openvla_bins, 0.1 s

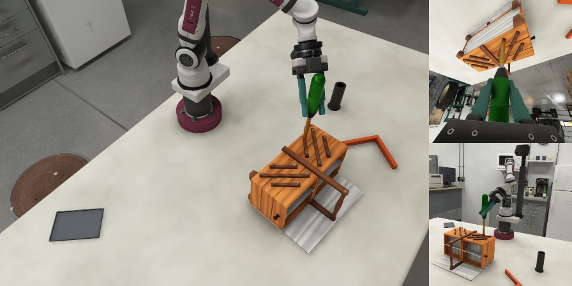R 257 -82 866, 13 98 16, 99 -14 3, 33. Camera 921, -6 -63 -78

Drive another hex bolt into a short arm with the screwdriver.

128 127 127 128 128 128 5
